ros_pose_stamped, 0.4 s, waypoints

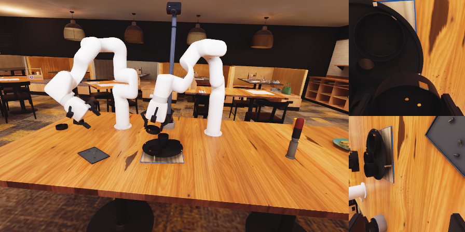R 378 -375 157, 1 78 -62, 7 -62 -78, 89. L 379 -41 141, -1 -21 -98, 2 -98 21, 72. Camera 1243 126 488, -95 -6 -30, -8 100 4
right_pose: {position: {x: 0.3776, y: -0.3755, z: 0.1570}, orientation: {x: -0.901, y: -0.028, z: -0.017, w: 0.433}}
right_gripper: {position: 0.0886}
left_pose: {position: {x: 0.3790, y: -0.0411, z: 0.1410}, orientation: {x: 0.995, y: 0.010, z: -0.004, w: 0.104}}
left_gripper: {position: 0.0724}

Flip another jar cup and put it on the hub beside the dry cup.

right_pose: {position: {x: 0.3283, y: -0.4884, z: 0.1356}, orientation: {x: -0.951, y: -0.046, z: -0.017, w: 0.305}}
left_pose: {position: {x: 0.3723, y: -0.0490, z: 0.1064}, orientation: {x: 0.994, y: -0.106, z: -0.003, w: 0.000}}
left_gripper: {position: 0.0629}
